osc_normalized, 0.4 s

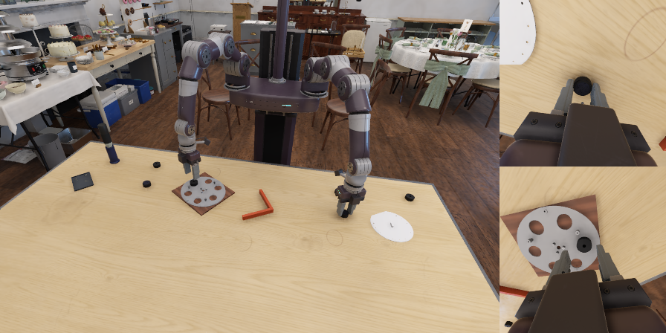R 456 -299 73, 4 2 -100, -53 -85 -4, 52. L 499 361 27, 0 1 -100, 36 -93 0, 35. Base. Camera 1291 119 782, -79 -15 -59, -20 98 2

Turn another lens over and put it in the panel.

[0.286, -0.092, 0.081, -0.215, -0.354, 0.297, -0.10, 0.134, -0.005, 0.220, 0.094, -0.187, -0.179, 0.43, 0.000, 0.000, 0.000]
